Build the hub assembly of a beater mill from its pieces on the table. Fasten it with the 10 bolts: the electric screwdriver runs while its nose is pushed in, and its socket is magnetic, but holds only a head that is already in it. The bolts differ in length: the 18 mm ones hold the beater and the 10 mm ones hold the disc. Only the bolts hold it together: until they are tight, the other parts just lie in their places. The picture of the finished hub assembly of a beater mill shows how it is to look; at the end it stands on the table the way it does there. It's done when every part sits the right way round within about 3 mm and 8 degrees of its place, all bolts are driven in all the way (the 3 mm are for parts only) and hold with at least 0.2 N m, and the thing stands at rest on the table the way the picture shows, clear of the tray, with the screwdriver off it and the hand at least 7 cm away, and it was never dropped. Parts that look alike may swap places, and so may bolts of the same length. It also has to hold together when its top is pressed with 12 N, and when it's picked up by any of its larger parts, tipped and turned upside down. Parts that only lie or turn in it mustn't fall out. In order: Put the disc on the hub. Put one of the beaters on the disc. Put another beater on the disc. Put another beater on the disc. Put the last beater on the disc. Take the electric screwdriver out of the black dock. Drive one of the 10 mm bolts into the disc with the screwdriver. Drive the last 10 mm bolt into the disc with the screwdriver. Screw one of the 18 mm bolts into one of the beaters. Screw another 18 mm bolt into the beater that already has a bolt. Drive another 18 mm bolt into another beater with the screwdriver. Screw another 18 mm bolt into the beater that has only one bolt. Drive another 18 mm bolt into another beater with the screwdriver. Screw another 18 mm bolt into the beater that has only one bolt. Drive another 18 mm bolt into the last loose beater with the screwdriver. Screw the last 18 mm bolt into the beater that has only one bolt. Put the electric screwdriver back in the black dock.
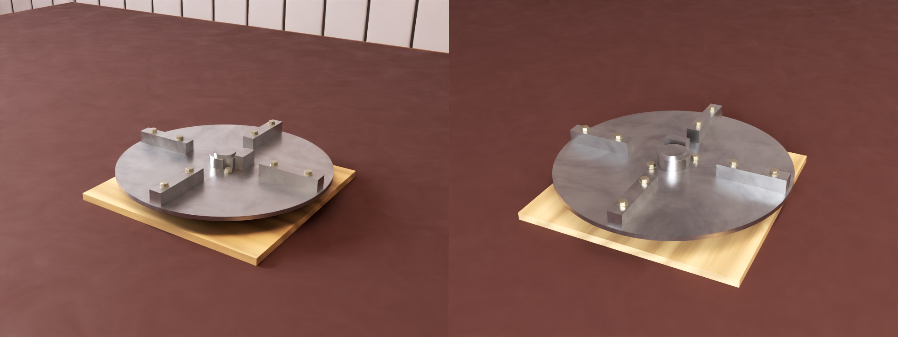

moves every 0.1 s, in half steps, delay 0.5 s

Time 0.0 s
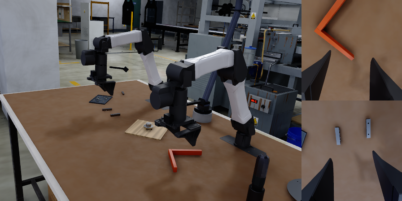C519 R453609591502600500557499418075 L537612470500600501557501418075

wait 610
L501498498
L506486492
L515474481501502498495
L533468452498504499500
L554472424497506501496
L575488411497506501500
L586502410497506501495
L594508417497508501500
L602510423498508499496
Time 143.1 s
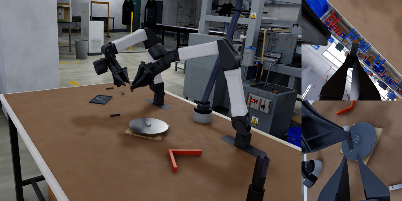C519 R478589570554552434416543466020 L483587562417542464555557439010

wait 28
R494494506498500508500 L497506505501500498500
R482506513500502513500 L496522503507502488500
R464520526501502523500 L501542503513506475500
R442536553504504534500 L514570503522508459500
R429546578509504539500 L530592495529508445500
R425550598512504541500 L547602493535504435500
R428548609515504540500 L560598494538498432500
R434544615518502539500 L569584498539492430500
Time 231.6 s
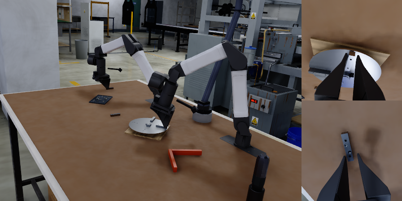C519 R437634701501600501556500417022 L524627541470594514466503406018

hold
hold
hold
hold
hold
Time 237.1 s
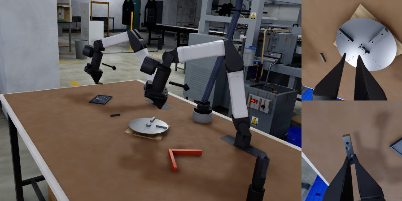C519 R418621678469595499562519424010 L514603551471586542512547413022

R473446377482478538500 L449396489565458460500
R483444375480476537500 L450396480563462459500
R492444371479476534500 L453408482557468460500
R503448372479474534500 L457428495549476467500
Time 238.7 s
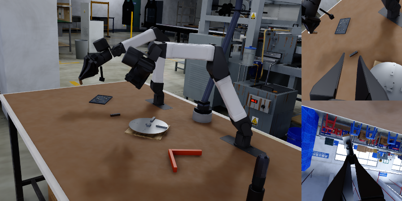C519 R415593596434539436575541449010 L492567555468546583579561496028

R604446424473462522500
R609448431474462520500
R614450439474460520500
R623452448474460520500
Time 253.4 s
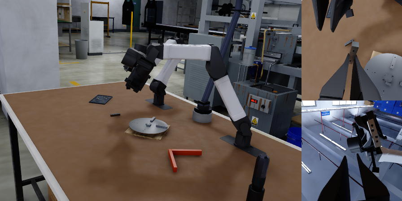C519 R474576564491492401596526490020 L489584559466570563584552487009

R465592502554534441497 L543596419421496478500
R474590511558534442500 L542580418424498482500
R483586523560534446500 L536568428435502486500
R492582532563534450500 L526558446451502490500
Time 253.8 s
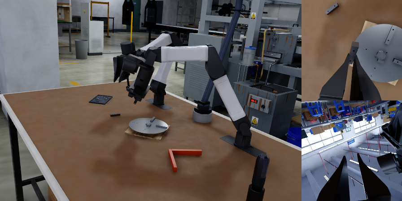C519 R462589560476524406596490473024 L491603550471592526590536477009

R502572542567532454500 L515548467470502493500
R509560550571530456500 L508538486
R518548560574528460504
R522542566574526463500
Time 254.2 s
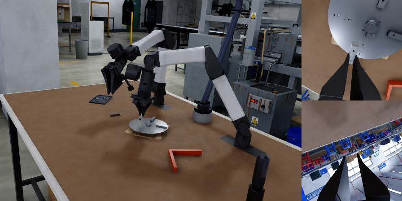C519 R457604562473561425581472448021 L498617536480597483594514468009

R526544570576522468497 L502514501
R523550567571516472500
R517564550551510482500
R511572531531506489500
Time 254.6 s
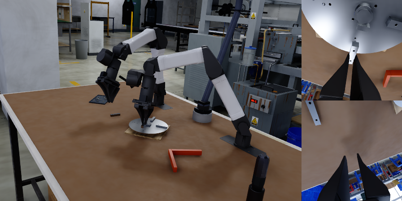C519 R458615570483590461562479425025 L499622532482594471594508467009

R506560514
R507546508
R506530506
hold
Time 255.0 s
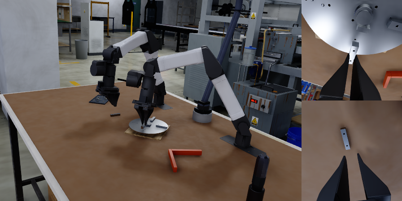C519 R462624581498600501551502414022 L499623532482594472594508467009

hold
hold
hold
hold
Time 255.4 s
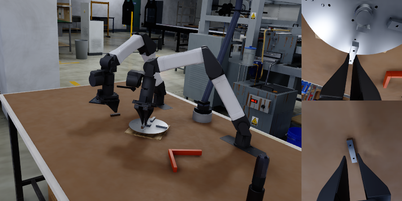C519 R463631583499600505550505414022 L499623532482594472594508467009

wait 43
L502514501497504496500
L503522504500506496500
L503530506500506496500
L502528508
L502522505
L503516504501504498500
L504514502
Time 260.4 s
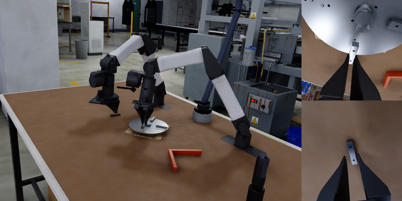C519 R463631583500600505550505414022 L499623532482594471594508466009

L504514500499502497500
L505514498497500496500
L506516497498498495500
hold
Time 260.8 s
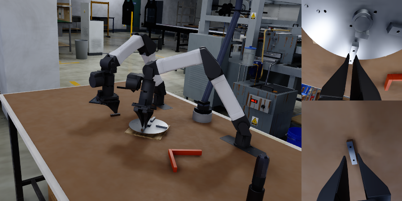C519 R463631583500600505550505414022 L499626533482594472593507465009

L507516499
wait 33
L506518497
L510518494497500494500
L511518492495500493500
L511518488
L512518486493498492500
L512518486
L513518484490498493500
L511514483
L513516480
L513516480490498493500
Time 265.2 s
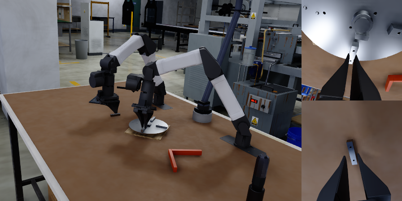C519 R463631583500600505550505414022 L499627532483594472593507465009

L512516477
L514514474489498492500
L512514477
L509516487494500494500
L506516497498500495500
L508516498
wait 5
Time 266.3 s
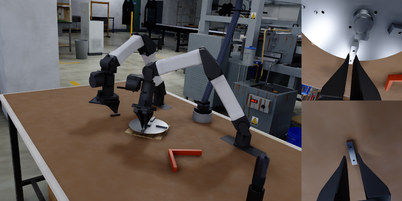C519 R463631583500600505550505414022 L499627532483594471593506465009

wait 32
L507514495
L506510497498500495500
L504508497497500496514
L505508496497500496509
hold
L504508497
hold
hold
hold
hold
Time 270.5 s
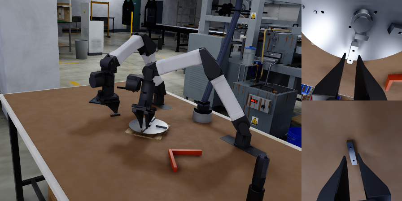C519 R463631583500600505550505414022 L499627532483594471593506465018

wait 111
R501514503
R500524504499500497500
R502530505500500496500
R502532505
R500526504
R500518504
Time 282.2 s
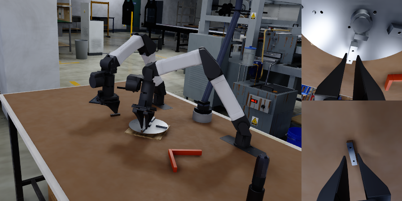C519 R463632583500600505550505414022 L500627532483594470593506465018

hold
hold
R502510505500500496478
hold
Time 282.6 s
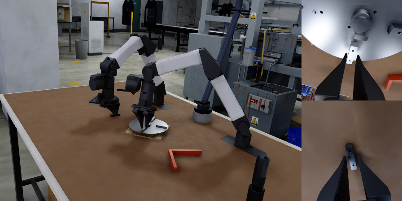C519 R463635583501600505551504414022 L500627532483594470593506465018

hold
hold
hold
hold
hold
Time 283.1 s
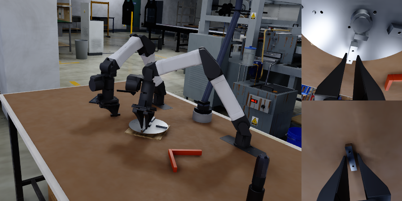C519 R463635583501600504551503414010 L500627532483594470593506465018

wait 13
R502494501500500500500 L500486496500500500500
R501462494499500502500 L493452492503500504500
R508430481496506503500 L498424474
R519402465494518503500 L508412443504502502500
R538408441493532505500 L527424415503504499500
R561442419496548503500 L541448397505506496500
R576476404499558502500 L550468393506508494500
R581490396496564503500 L561480394506508489500
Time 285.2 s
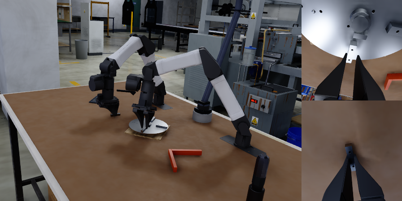C519 R464634583502600505551504414010 L500624531484594471594505465018

R581496396496568503500 L568486398505508491500
R584502402497570501500 L575490402506508492500
R580512418500564500500 L585492405507510495500
R571528438501552498500 L588492407506510497500
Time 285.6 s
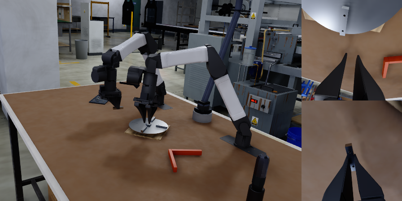C519 R470622573501600504532503405010 L504614516485595473593504463018

R553536460501536498500 L593492411505510498500
R534538479502520496500 L596494418505510498500
R520532492504510497500 L601494425505510498500
L607494428504510500500
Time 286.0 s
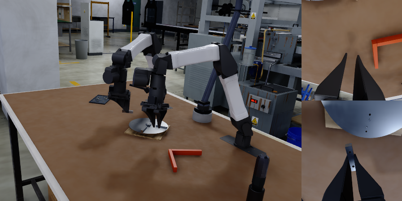C519 R484622557500600501492501400010 L515613499490596476591499459018

L610494434504510502500
L614496439504512502500
L616498449503512504500
L616500457503512504500
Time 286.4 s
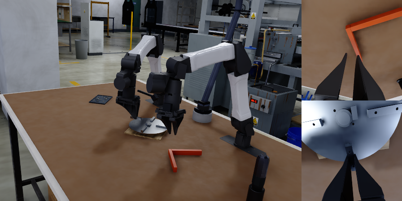C519 R491626550500600502472502404010 L530612483491597480589499454018

L607504469502512505500
R506510501 L591508478500510504500
L572508488498508504500
L551508493
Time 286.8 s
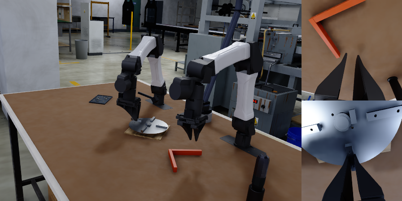C519 R492627550500600502471502404010 L549611471490598482586499448018

R506510501 L533506497
R506510501501500498500 L516504500499502502500
hold
hold
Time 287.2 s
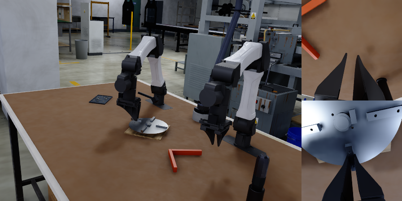C519 R492627550500600502471502404010 L567612465487598484582501443018

hold
hold
hold
hold
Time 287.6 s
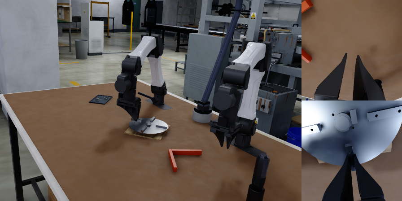C519 R492627550500600502471502404010 L572613464487598484581501441018

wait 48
R501500498497500496500
R494494499491500495500
R492492498489498494500
R491492500
R492492498
R497496501
R499502502
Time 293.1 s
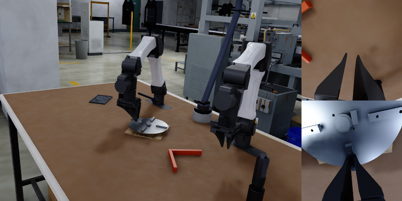C519 R492627550502600501471502404010 L572613464487598484581501441018

R502512505501500498500
R502514505504500497500
R501512503
R500512504503502499500
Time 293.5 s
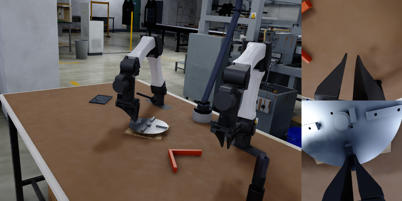C519 R490628550503600499471500404010 L572613464487598484581501441018

hold
hold
R500510504504500497500
hold
hold
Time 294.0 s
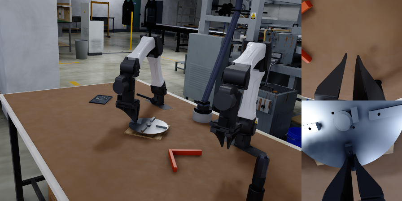C519 R491629551503600500471501404010 L572613464487598484581501441018

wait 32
R501506503
R501504503503500499514
R499504502501500498509
hold
hold
hold
hold
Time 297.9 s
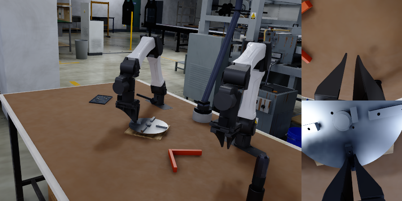C519 R491629550503600500471501404021 L572613464487598484581501442018

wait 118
R501502503 L499498497498500504504
R495480502500500500500 L495494479492494502500
R484452500496498503503 L491486457481486501506
R458440516495492504500 L488472425469476504500
R431442536494486506495 L487458398456466506507
R413462560497482505500 L487446384448460508500
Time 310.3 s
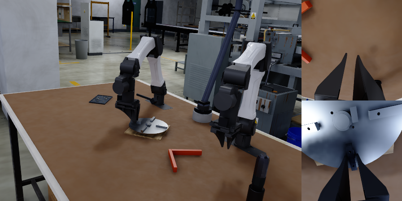C519 R490629551503600500471500404019 L572613464487598484581501442019

R409482574497480505496 L492440383447456510507
R409492581497480505500 L498434385447454510500
R413496587500480504500 L500428389448454513506
R419498593501480503500 L503422393448454517500
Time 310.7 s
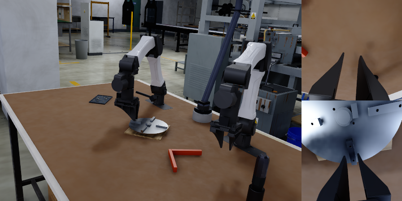C519 R487624552503600500473501404022 L571611457488595472586496449035

R421498596501478503500 L507416397448454520506
R425498603501478503503 L513420396450456521500
R427500604501478503496 L518428394453458520500
R434496607504480502500 L518458398465470515500
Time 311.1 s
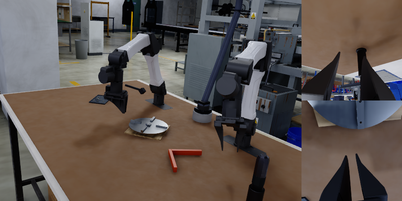C519 R472622564501600499484499401016 L569601438493581442596489474048

R439492610504480502500 L514490410477482508500
R448490615504480502500 L513510430488492505500
R455490619502480501500 L512514448
R460490622502478501500 L509506466
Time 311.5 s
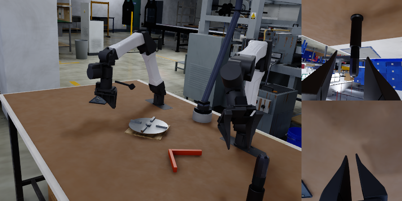C519 R459623581500600500497500400019 L570588421502561421600497501054

R463492625502478501503 L504500480
R469494626503478499500
R474496625503480499494
R481498624503480499500
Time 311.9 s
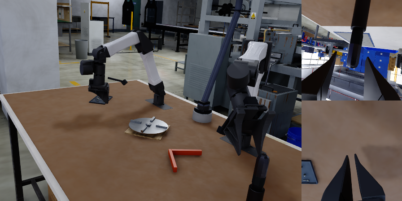C519 R449623599500600502509502400012 L572587408508551415599503511054

R488500625503480499500
R493518612504482497500
R497542591503484495500
R501552562
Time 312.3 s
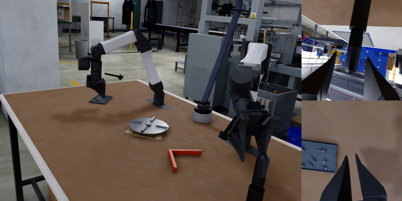C519 R442622619500600502522502402015 L573588406508551414599504511054

R505552537
R508540520502498496500
hold
hold
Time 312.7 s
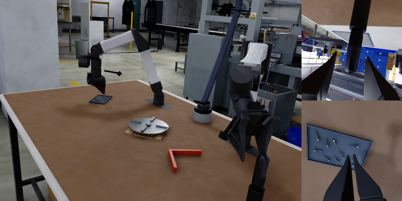C519 R440624639501600504532503405008 L573588406508551414599504511054

hold
hold
hold
hold
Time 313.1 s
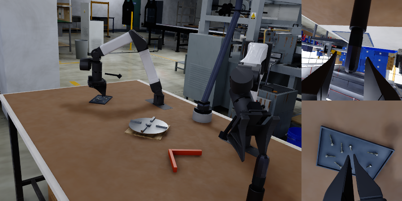C519 R440630644501600504536503407008 L573588406508551414599504511054

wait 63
L500498491
hold
hold
hold
hold
hold
hold
hold
hold
hold
hold
hold
hold
hold
hold
hold
hold
hold
hold
hold
hold
hold
R504516505500500496500 L502502488500502500497
R504526500498504495500 L507510479504502500500
R504534500496506495500 L511516467507504499495
R504532500495508497500 L512520452508504502500
R505528503 L511520449
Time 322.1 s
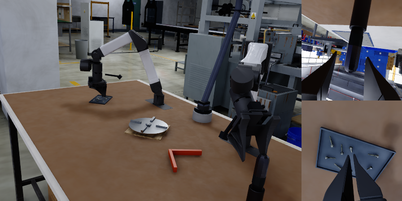C519 R440630644501600504536503407008 L573588406508551414599504512054

R505522503 L511522454
R506518501499504497500 L508522464502502501497
L507518470
L503512477
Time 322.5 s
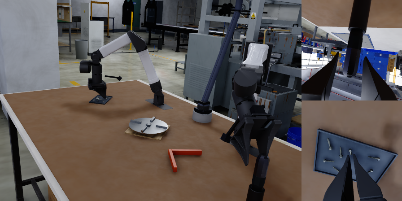C519 R440634644503600502534501406008 L574590401507553416599504510046

hold
hold
hold
L501496489498500499460
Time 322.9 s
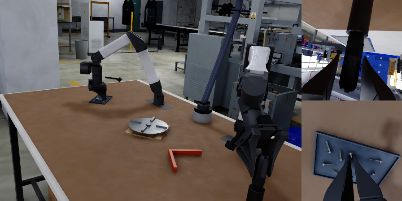C519 R440635644502600502533501406008 L576594396506555417599504510043

L501496489498500499460
L502496492498500499461
hold
hold
hold
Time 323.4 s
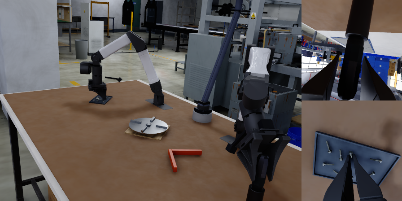C519 R440635644502600502533501406008 L576595395506555417599504510043

hold
hold
hold
hold
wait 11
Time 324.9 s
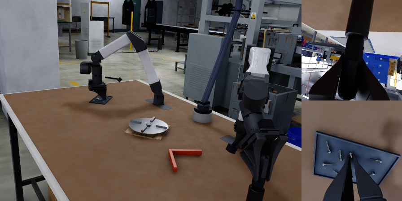C519 R440635644502600502533501405008 L576595395506555417599504510029

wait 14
R506516501499502497492
hold
R504516505
hold
hold
R504516505501502498500
hold
hold
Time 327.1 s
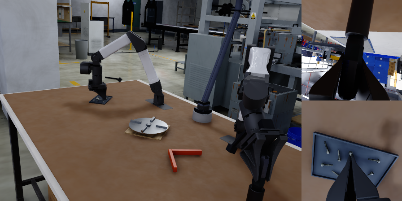C519 R441635644502600501532500405002 L576595395506555417599504510029

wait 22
R503508504 L498488490496500503500
R496484498499500502500 L497462485491500504500
R495456488498500504500 L494432481488498505500
R498430470492506502500 L494404481490498506500
R504422446485512499500 L497378480
R518452415476518490500 L492356485487500502500
R534486394470524480500 L490342488484502500500
R540502383468528476500 L490342493482502500500
R540508378468530471500 L474350502481506501500
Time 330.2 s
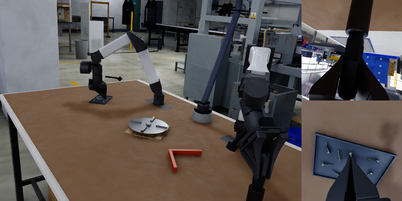C519 R441631642504600499532498405002 L576591394506556418599504510029

R546510375470530466500 L438368514479518505500
R553508374472532458500 L403394525477528508500
R559500373474532455500 L381434532480536508500
R562492375476532451500 L375466535485538508500
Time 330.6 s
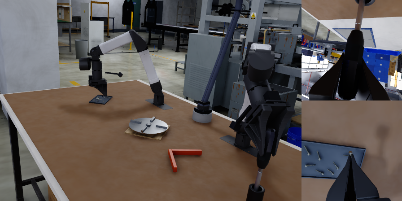C519 R445626627511598483518481404002 L575571394505555416600504509029

R562484379478532448500 L376468541482540508500
R562478384481532442500 L381458550481540510500
R562476388484532437500 L384444560477540513500
R564472389488532430500 L387436567476540515500
